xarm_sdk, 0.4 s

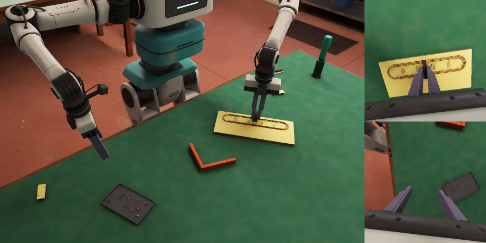R 313 -492 129, 0 25 -97, 96 -27 -7, 80. L 457 112 51, -1 0 -100, 79 61 -1, 12. Base. Camera 1063 -785 854, -59 50 -63, 63 77 1
right.set_servo_cartesian([312.5, -492.5, 128.7, -175.7, -13.9, 73.5])
right.set_gripper_position(534)
left.set_servo_cartesian([456.6, 112.2, 50.7, -179.7, -0.2, 127.7])
left.set_gripper_position(81)
base.move(0.0, 0.0, 0.0)

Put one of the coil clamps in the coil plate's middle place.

right.set_servo_cartesian([287.0, -582.9, 105.3, -177.3, -6.5, 69.2])
left.set_servo_cartesian([456.8, 112.0, 51.3, -179.7, -0.2, 127.7])
left.set_gripper_position(3)
